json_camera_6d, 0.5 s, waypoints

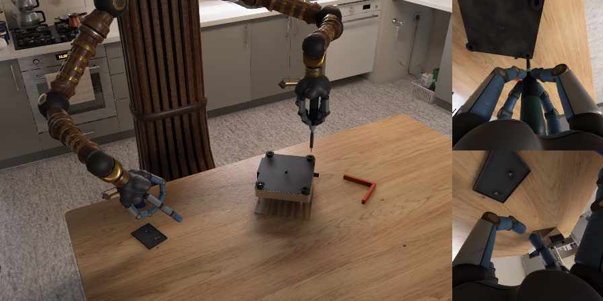R -232 189 1553, 54 53 65, 56 -81 19, 16, tips 0 -18 163, 145 0 157, 0 17 163, -146 0 157. L 319 -116 1664, 8 85 53, -64 -36 67, 24, tips 0 22 178, 17 1 178, 0 -21 177, -28 1 178. Base. Camera 1832, -4 -86 -51
{"right": {"position": [-0.232, 0.189, 1.553], "rotation": [-0.624, -0.261, 0.737, 0.562, -0.805, 0.190], "gripper": 0.016, "thumb": [0.000, -0.018, 0.163], "index": [0.145, 0.000, 0.157], "middle": [0.000, 0.017, 0.163], "ring": [-0.146, 0.000, 0.157]}, "left": {"position": [0.319, -0.116, 1.664], "rotation": [-0.763, 0.391, -0.515, -0.642, -0.365, 0.674], "gripper": 0.024, "thumb": [0.000, 0.022, 0.178], "index": [0.017, 0.001, 0.178], "middle": [0.000, -0.021, 0.177], "ring": [-0.028, 0.001, 0.178]}, "base": [0.000, 0.000, 0.000]}

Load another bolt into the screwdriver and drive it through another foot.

{"right": {"position": [-0.253, 0.203, 1.564], "rotation": [-0.905, 0.029, 0.425, 0.286, -0.698, 0.657], "gripper": 0.015, "thumb": [0.000, -0.017, 0.163], "index": [0.146, 0.000, 0.157], "middle": [0.000, 0.017, 0.163], "ring": [-0.145, 0.000, 0.157]}, "left": {"position": [0.319, -0.117, 1.663], "rotation": [-0.763, 0.391, -0.515, -0.642, -0.364, 0.675], "gripper": 0.010, "thumb": [0.004, 0.000, 0.165], "index": [-0.008, -0.001, 0.163], "middle": [-0.005, 0.017, 0.148], "ring": [0.010, 0.001, 0.151]}, "base": [0.000, 0.000, 0.000]}
